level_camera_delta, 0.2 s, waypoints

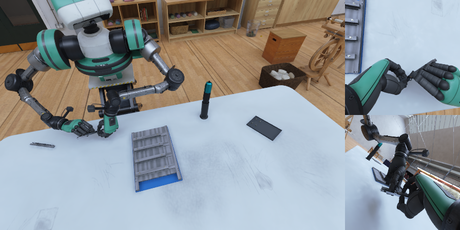R -431 624 504, 66 72 -22, 70 -70 -16, 3, tips 18 35 106, 18 59 108, 7 45 62, -10 43 56, -22 42 51. L -408 632 533, -76 60 24, -34 -68 65, 2, tips 16 -40 123, 23 -57 124, 7 -57 124, -10 -43 56, -22 -42 51. Base. Camera 694, -4 71 70, 100 5 0

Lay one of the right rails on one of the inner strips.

R500500500500500500501t500499500i500501500m500499501r500500500l501499501 L500500500500500500498t501489496i499505498m499507497r500500500l501501500 B500500500
